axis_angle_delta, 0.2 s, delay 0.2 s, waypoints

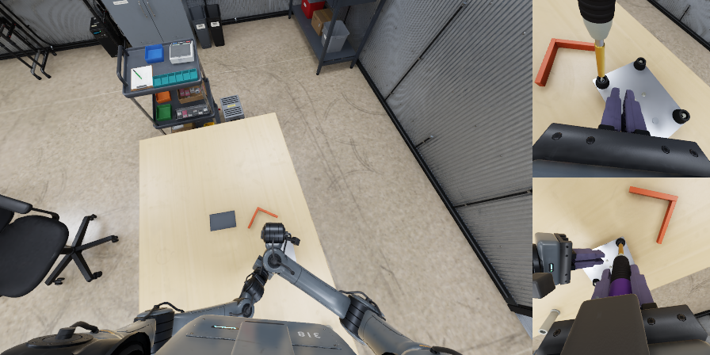R 257 -19 226, 0 0 -100, 100 0 0, 29. L 193 -28 100, 69 -35 -64, -45 -89 0, 9. Base. Camera 216 4 1055, 36 2 -93, 7 -100 0

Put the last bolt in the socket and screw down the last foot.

right position: 0.0 0.0 -0.3; rotation: 0.94 0.31 0.10 0.5; gripper: 0.0
left position: 0.0 0.0 0.0; rotation: 0.60 -0.55 0.58 0.3; gripper: 0.9
base: 0.0 0.0 0.0
